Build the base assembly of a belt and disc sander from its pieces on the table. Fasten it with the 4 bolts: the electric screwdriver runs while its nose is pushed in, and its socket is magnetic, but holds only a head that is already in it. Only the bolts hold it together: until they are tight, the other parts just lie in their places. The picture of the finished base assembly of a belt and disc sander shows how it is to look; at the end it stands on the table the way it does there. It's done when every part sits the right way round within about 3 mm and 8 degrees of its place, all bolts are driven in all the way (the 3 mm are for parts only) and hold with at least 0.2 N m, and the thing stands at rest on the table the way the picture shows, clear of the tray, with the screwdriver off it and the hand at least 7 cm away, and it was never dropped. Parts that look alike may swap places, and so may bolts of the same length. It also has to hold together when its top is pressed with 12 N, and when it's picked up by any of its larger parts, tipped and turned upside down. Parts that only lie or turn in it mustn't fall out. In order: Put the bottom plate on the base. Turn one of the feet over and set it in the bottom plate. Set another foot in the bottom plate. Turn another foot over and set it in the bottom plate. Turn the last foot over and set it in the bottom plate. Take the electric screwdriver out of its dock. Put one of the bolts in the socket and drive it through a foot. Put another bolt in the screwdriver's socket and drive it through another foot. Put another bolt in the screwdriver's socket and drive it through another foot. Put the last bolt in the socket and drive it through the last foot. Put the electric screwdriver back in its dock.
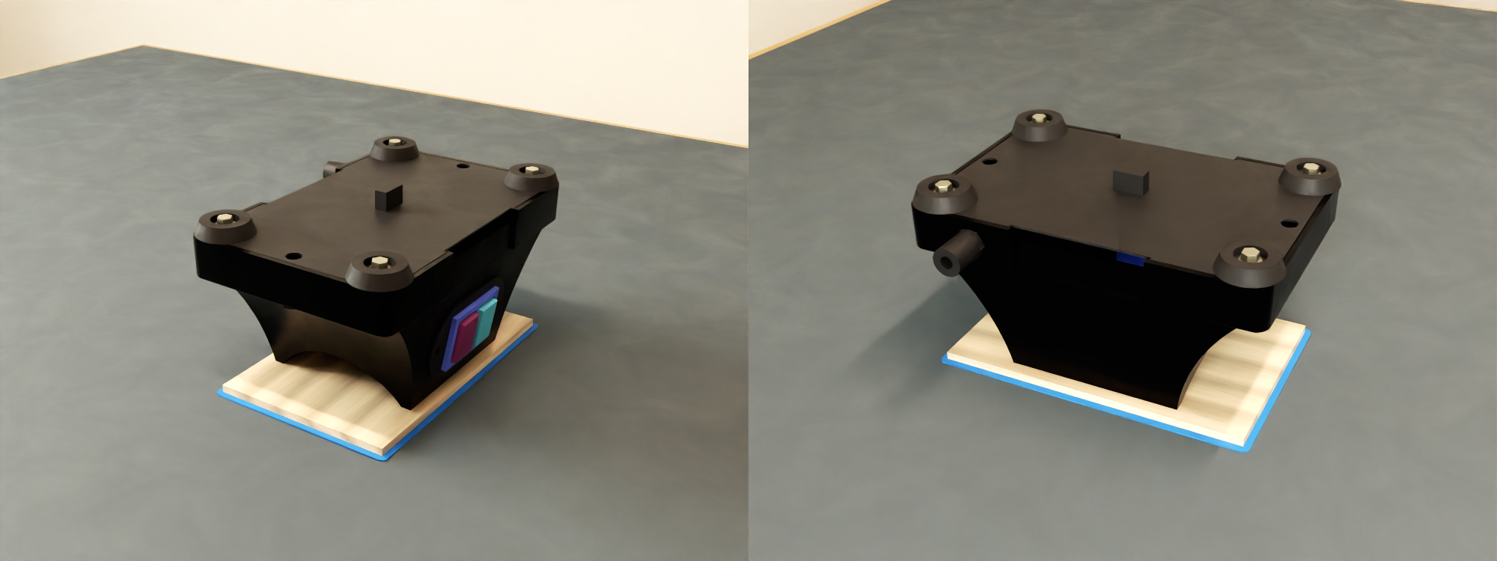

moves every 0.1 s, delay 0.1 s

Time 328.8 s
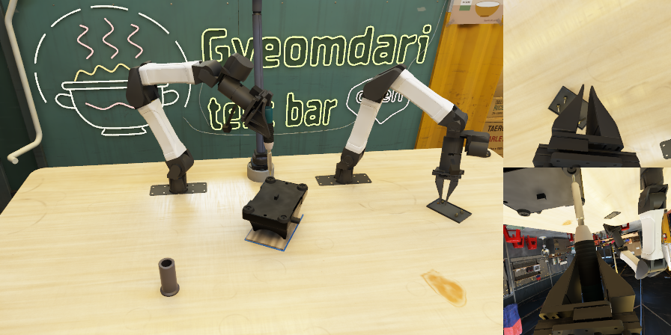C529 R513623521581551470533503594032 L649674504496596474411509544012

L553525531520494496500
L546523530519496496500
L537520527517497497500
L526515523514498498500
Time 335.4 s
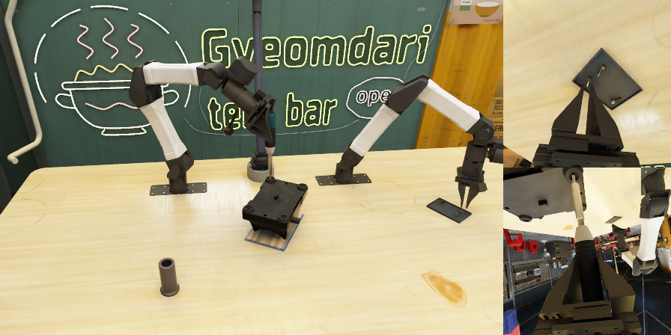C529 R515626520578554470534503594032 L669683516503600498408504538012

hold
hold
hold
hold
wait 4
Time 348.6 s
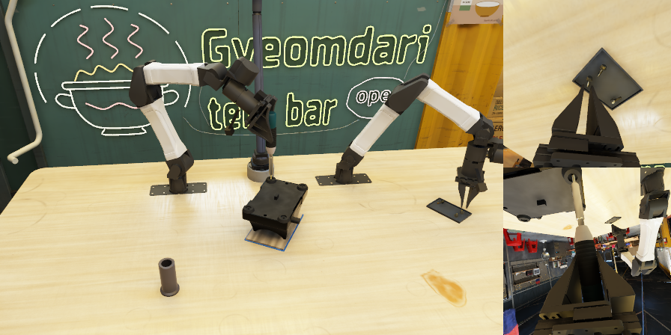C529 R515626520579554470534503594032 L669683516503600498408504538012

R508492496
hold
R508491496
R509492496
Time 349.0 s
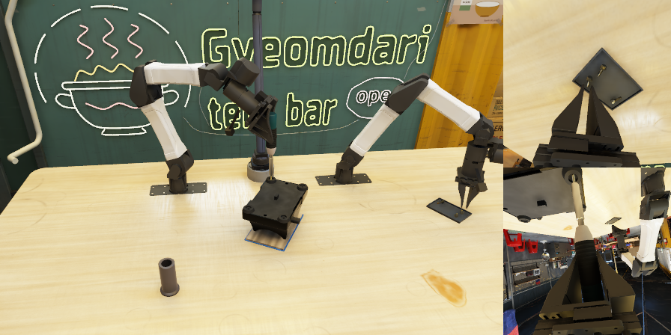C529 R516627520578555470534503594032 L669683516503600498408504538012

R509493496
hold
hold
hold
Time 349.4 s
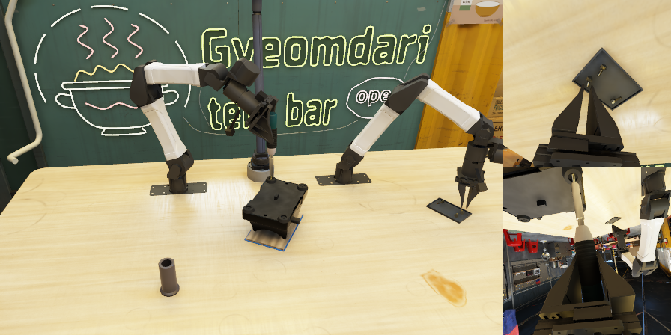C529 R516627520578555470534503594032 L669683516503600498408504538012

hold
hold
hold
hold
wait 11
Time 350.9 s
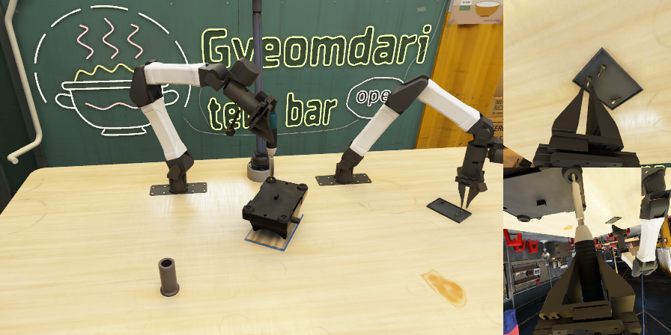C529 R516627520578554470534503594032 L669683516503600498408504538012

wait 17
R506492497
R502490498
R500489499
R500489499
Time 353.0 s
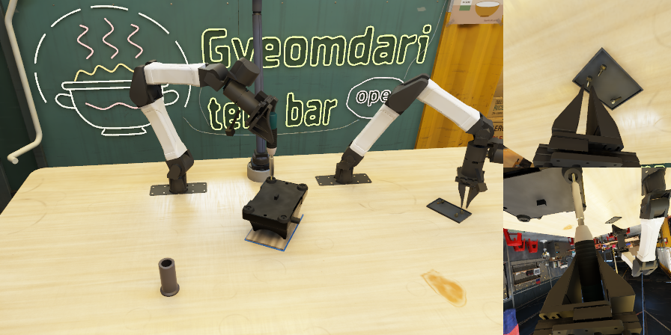C529 R515627520579554470534503594032 L669683516503600498408504538012

hold
hold
R502493498
hold
hold
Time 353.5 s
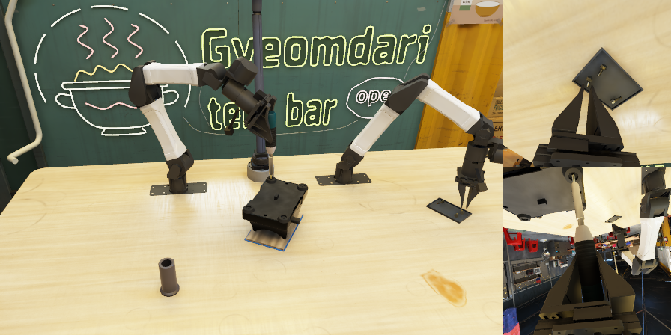C529 R515626520579553470534503594032 L669683516503600498408504538012

hold
hold
hold
hold
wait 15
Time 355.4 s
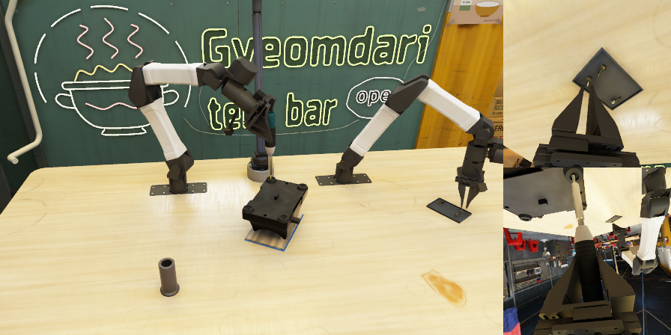C529 R515626520579553469534503594032 L669683516503600498408504538012

hold
hold
hold
hold
hold
hold
hold
R504492499
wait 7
R505492499
R506492498
R507492498
R508492498
R509492498
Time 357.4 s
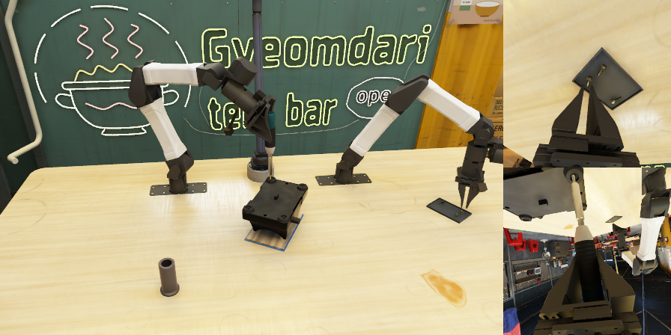C529 R515626520579554470534503594032 L669683516503600498408504538012

R509491498
R509491498
R509491498
R509491497
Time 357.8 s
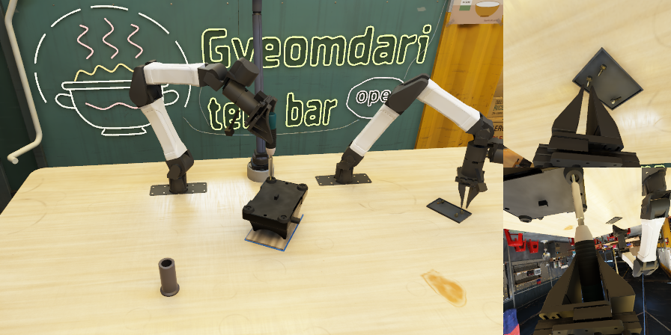C529 R515627520578555470534503594032 L669683516503600498408504538012

R510492497
R510493496
R510494496
hold
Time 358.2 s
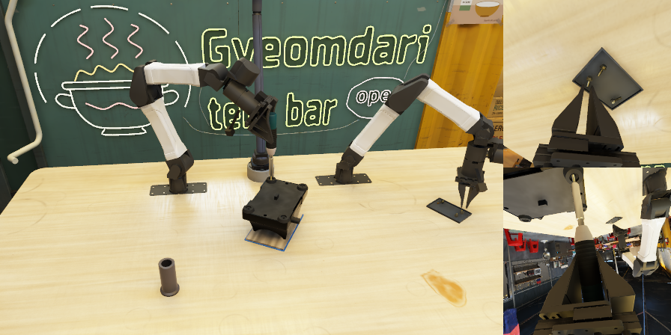C529 R516627520578554470534503594032 L669683516503600498408504538012

hold
hold
hold
hold
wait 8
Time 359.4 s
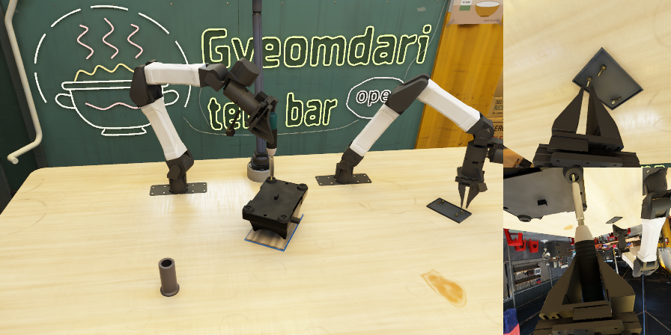C529 R516627520578554470534503594032 L669683516503600498408504538012

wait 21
R508493498
R505491499
R502490499
R501490500
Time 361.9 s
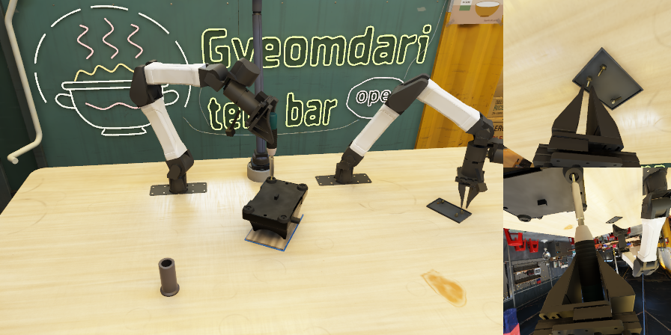C529 R516627520578554470534503594032 L669683516503600498408504538012

R502490501
hold
R503492501
R503492500
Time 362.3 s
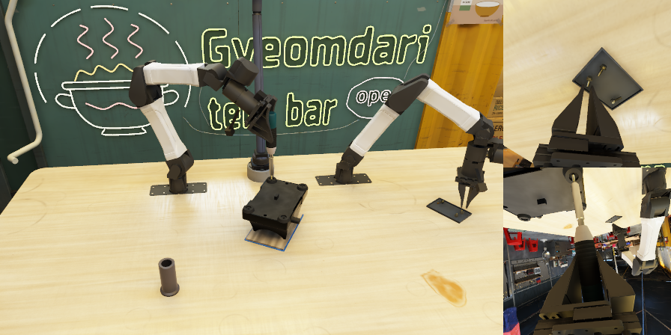C529 R515626521579553470533503594032 L669683516503600498408504538012

hold
hold
hold
hold
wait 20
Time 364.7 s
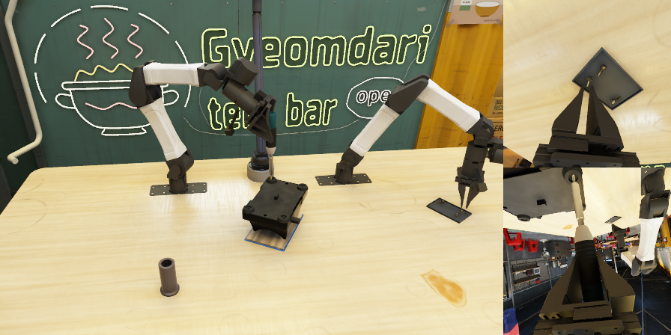C529 R515626521579554470533503594032 L669683516503600498408504538012

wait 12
R504492497
R505492497
R506492496
hold
R507491496
R508491496
hold
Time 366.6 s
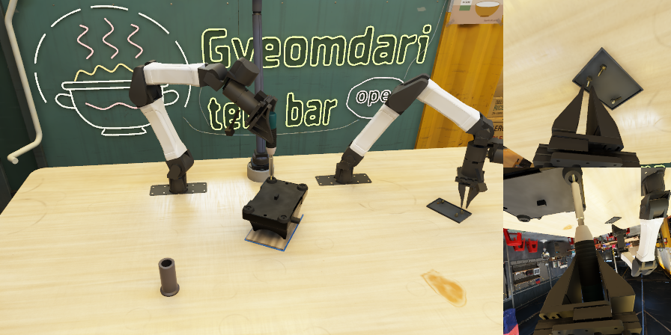C529 R515627520579554470534503594032 L669683516503600498408504538012

R509491497
R509491497
R510492497
R510492496
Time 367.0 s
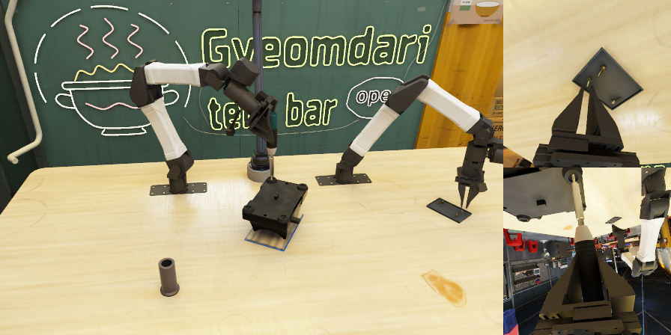C529 R516627520578554470534503594032 L669683516503600498408504538012

R510492496
hold
hold
hold
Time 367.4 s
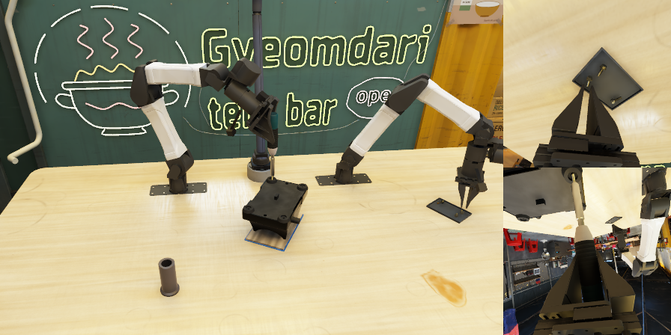C529 R517627520578554470534503594032 L669683516503600498408504538012

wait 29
R504491498
R501490499
R500489500
R500489500
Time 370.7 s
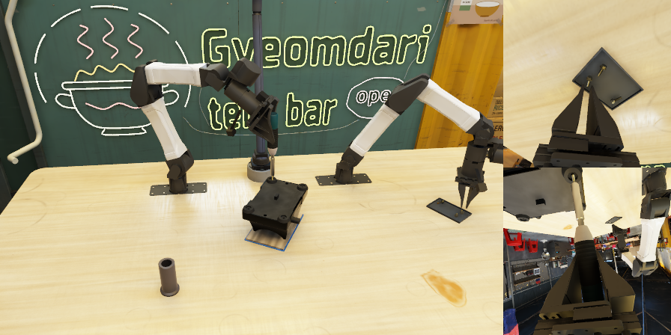C529 R516626520579554470534503594032 L669683516503600498408504538012

R500491500
R501492499
hold
hold
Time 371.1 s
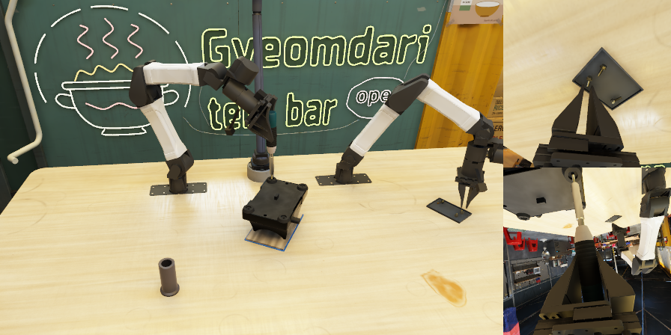C529 R515626520579553470534503594032 L669683516503600498408504538012

hold
hold
hold
hold
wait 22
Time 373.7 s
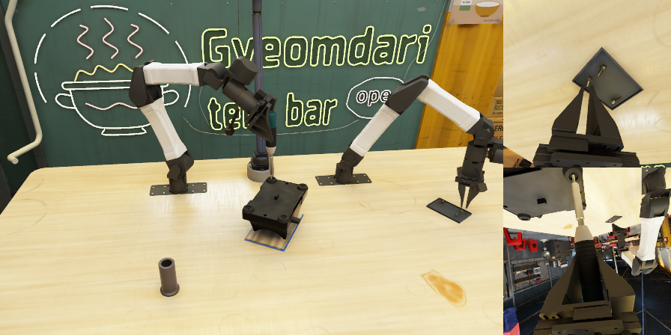C529 R515626520579554470534503594032 L669683516503600498408504538012

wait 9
R505492498
R506492498
R508493498
R509493498
R510492497
R509491497
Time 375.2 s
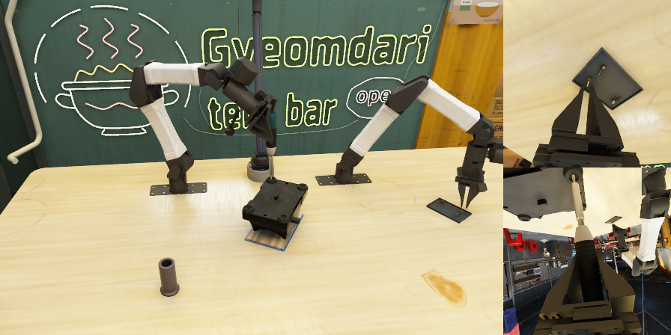C529 R516627520578554470534503594032 L669683516503600498408504538012

R509491497
R509491497
R509492497
R509492497
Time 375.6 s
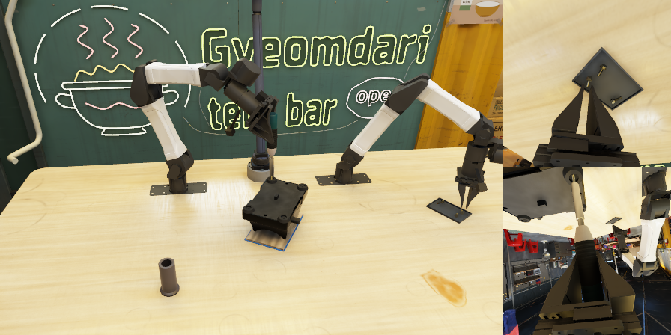C529 R516627520578555470534503594032 L669683516503600498408504538012

R509493497
hold
hold
hold
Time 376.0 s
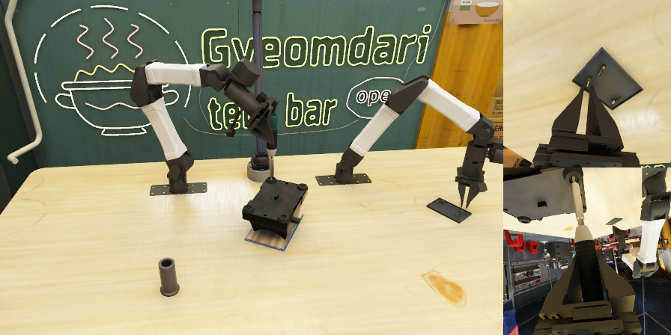C529 R516628520578555470534503594032 L669683516503600498408504538012

hold
hold
hold
hold
hold
hold
hold
hold
hold
hold
hold
hold
hold
hold
hold
hold
R508490497
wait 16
R507490497
R506488498
R504488499
R503488500
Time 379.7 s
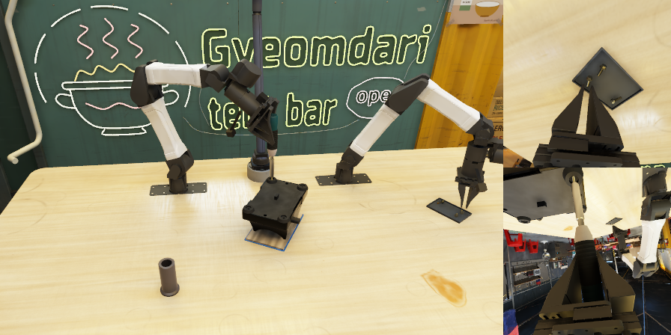C529 R516628520578555470534503594032 L669683516503600498408504538012

R503489500
R502491500
R503493500
R504494499
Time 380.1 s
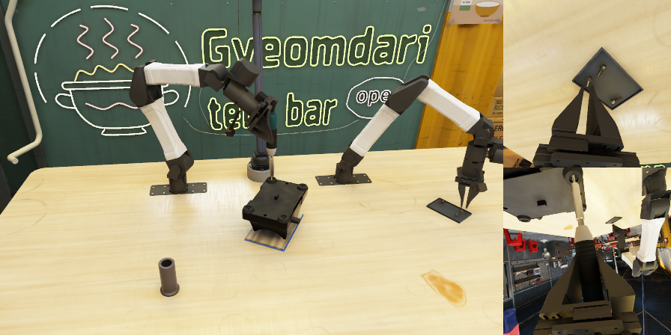C529 R516627520579554470534503594032 L669683516503600498408504538012

R506494498
R508495497
hold
hold
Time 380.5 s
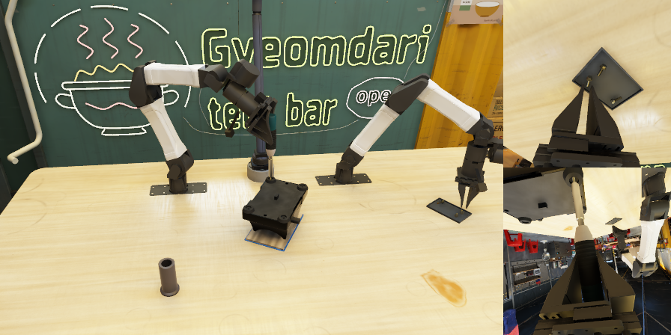C529 R515628521578555470533503594032 L669683516503600498408504538012

hold
hold
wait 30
R509488496498501493500
R510487496
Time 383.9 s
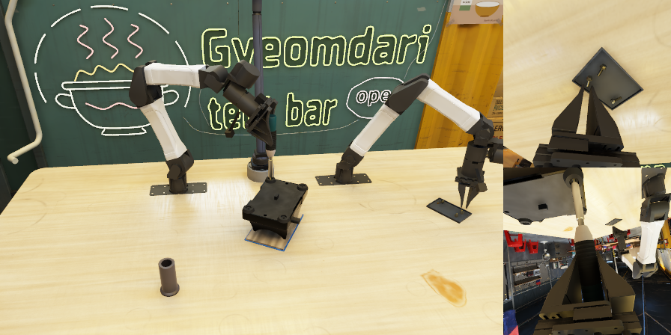C529 R515629521578555470533503594032 L669683516503600498408504538012

R510488496
R509489497
R509490497498501493500
R507492497498501494500
R502498499499501498500
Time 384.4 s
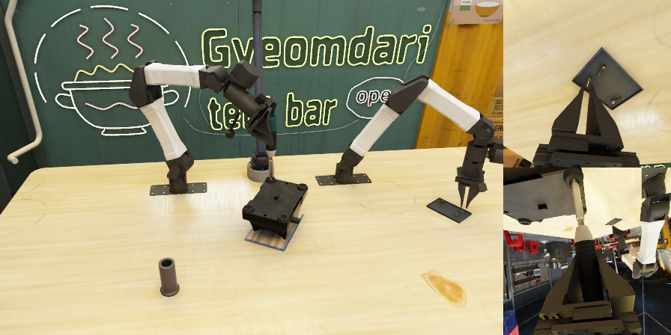C529 R516629521578555470533503594032 L669683516503600498408504538012

R496506501501501502500
R489514504503501507500
R484521505504501510500
R484522505504501511500
R484522505
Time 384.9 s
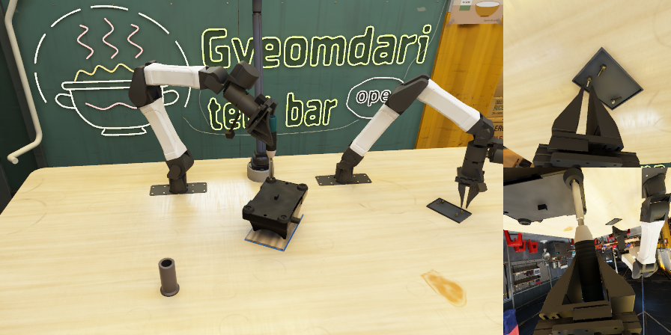C529 R515630521578555470533504594032 L669683516503600498408504538012

R485521505504501511500
hold
hold
hold
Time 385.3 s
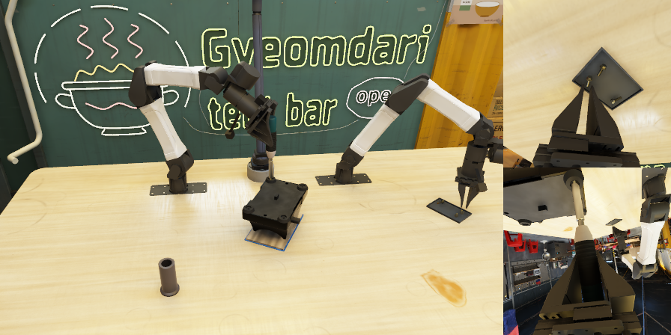C529 R515630521578556470533504594032 L669683516503600498408504538012

R485520504
R485520504504501511500
hold
R485520505
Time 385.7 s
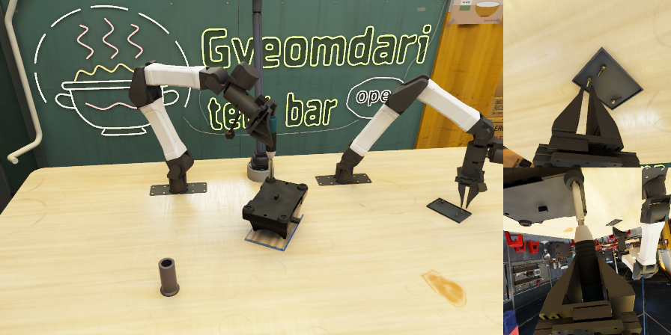C529 R515631521577556470534504594032 L669683516503600498408504538012

R484521505
R484521505
hold
R485521505
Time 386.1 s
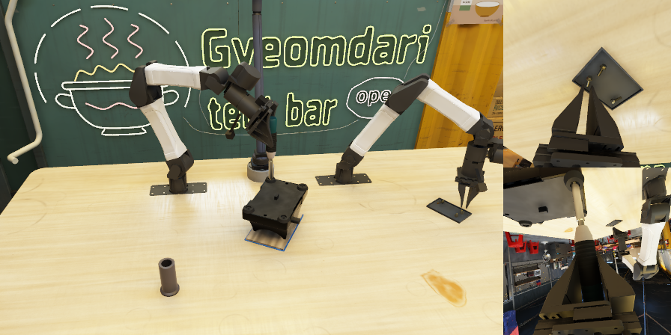C529 R515631521577556470534504594032 L669683516503600498408504538012

R485521505504501511500
hold
R484521505
R484521505504500511500
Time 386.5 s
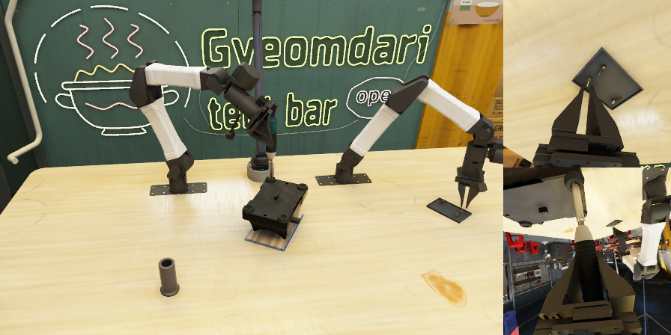C529 R516631521577557470534504594032 L669683516503600498408504538012

hold
hold
hold
R485521505504500512500
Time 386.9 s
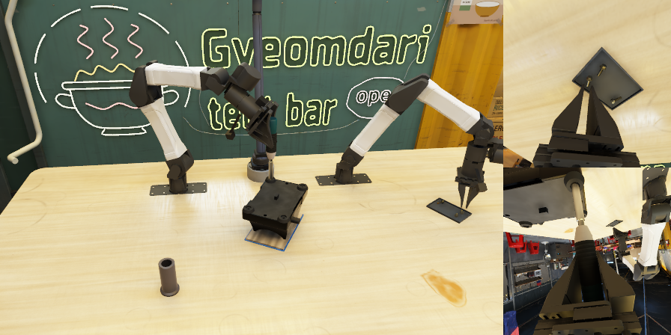C529 R516631521577557470534504594032 L669683516503600498408504538012

R485522505
hold
R484521506
hold
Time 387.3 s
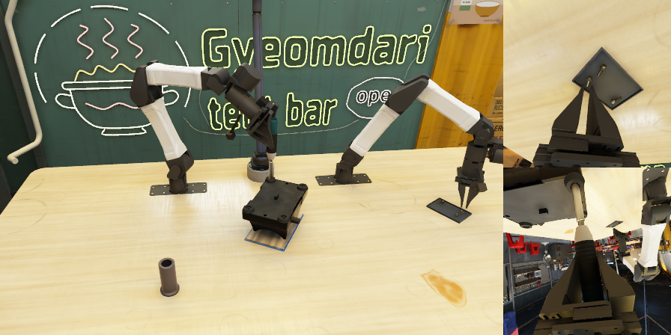C529 R516632521576557470534504594032 L669683516503600498408503538012

R484521506
R484522505
R484522505504500512500
hold
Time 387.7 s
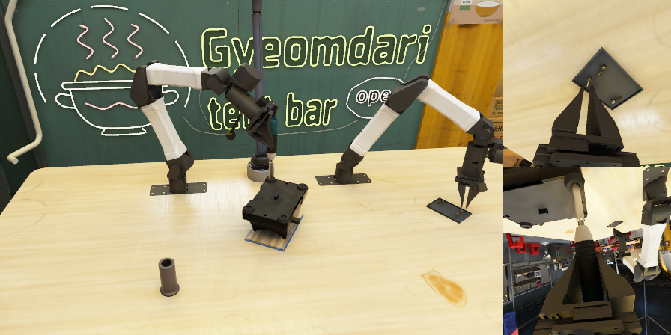C529 R516632521576557470534504594032 L669683516503600498408503538012

hold
R483521506
hold
R483522506
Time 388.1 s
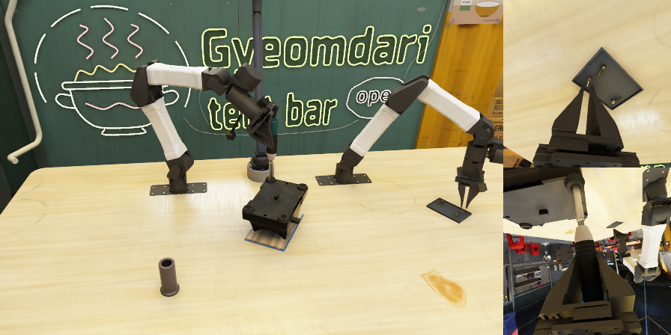C529 R516632521576558470534504594032 L669683516503600498408503538012

hold
R483522506504500512500
R483522506
hold
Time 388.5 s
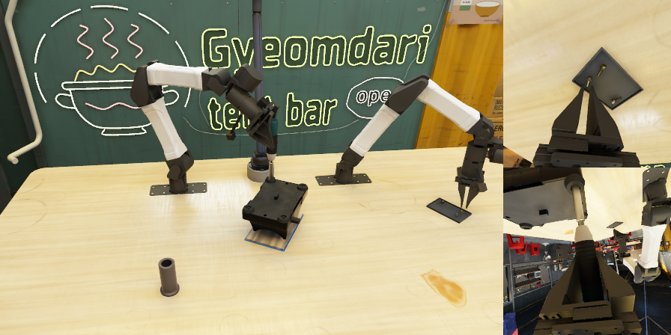C529 R516632521576558470534504594032 L669683516503600498408503538012

R482522506
hold
R482523506505500512500
hold
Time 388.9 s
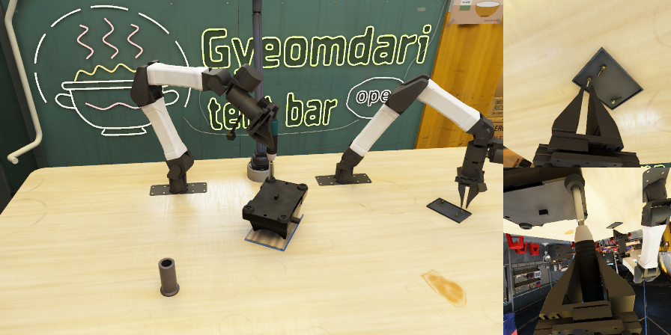C529 R516633520576558471534504594032 L669683516503600498408503538012

R481523506
R481524507505500513500
hold
hold
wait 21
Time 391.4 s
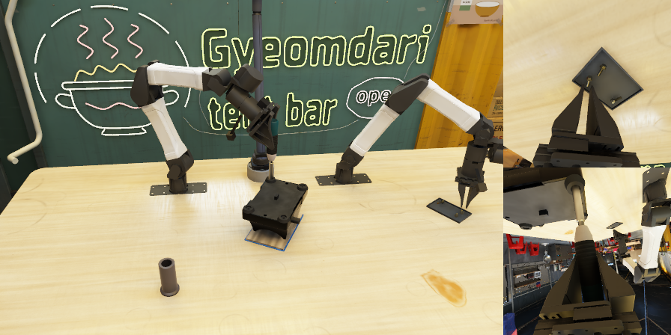C529 R516633520576558471534504594032 L669683516503600498408503538012

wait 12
R484520506504500511500
R495504502501500503500
R506489497498500495500
R510483496497500492500
R513481495497500490500
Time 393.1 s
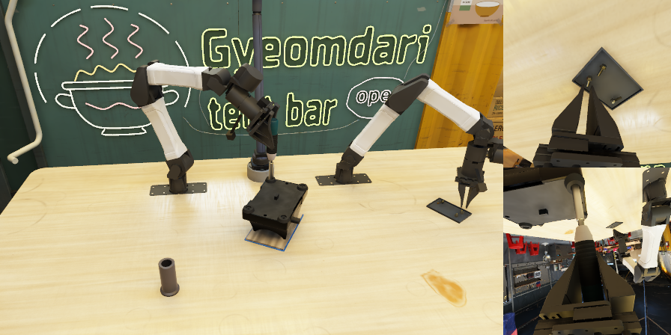C529 R516632520576557470534504594032 L669683516503600498408503538012

R515479495496500489500
R516476494496500488500
R515472495495500487500
R513467495495500485500
R512464496494500484500
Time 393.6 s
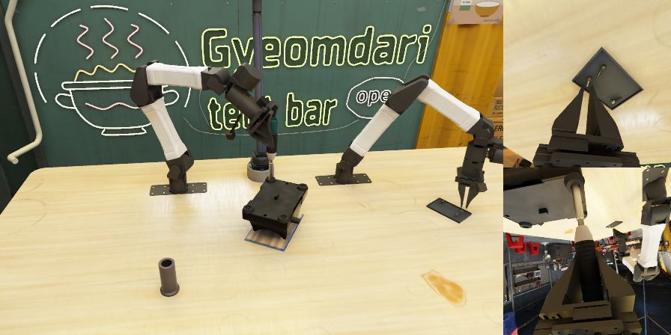C529 R516631520577556470534504594032 L669683516503600498408503538012

R510464496
R507475498496500489500
R502490499499500496500
R500496499500500499500
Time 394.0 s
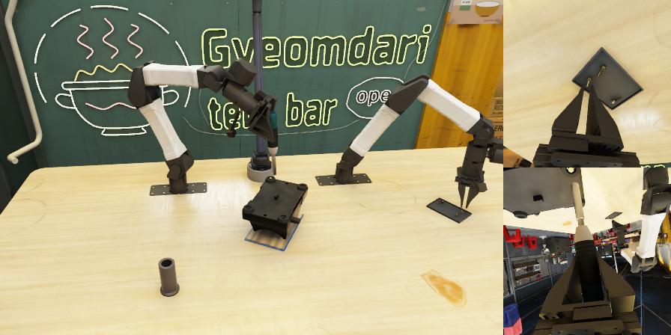C529 R516626520581550469534503594032 L669683516503600498408503538012

hold
R502496500
hold
hold
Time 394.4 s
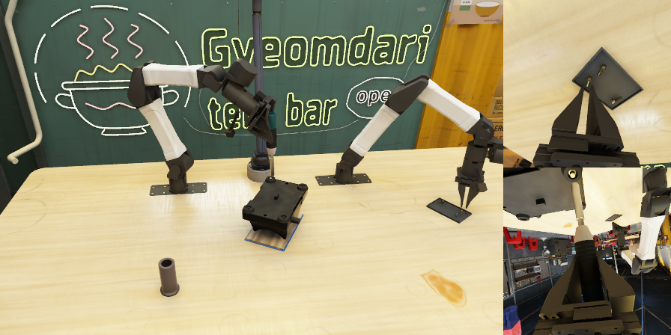C529 R516627520580552469534503594032 L669683516503600498408503538012

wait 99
L499502501
L499505501501500501500
L499508501501500502500
L499513501501500503500
L499513501501500503500
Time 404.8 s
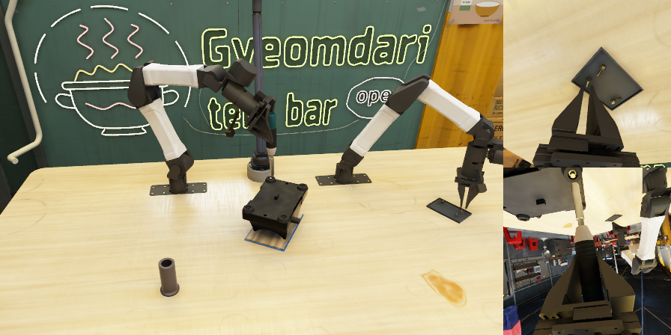C529 R516627520580552469534503594032 L669685516501600499408502538012

L500510500
L500506500500500501500
L501504499500500501500
hold
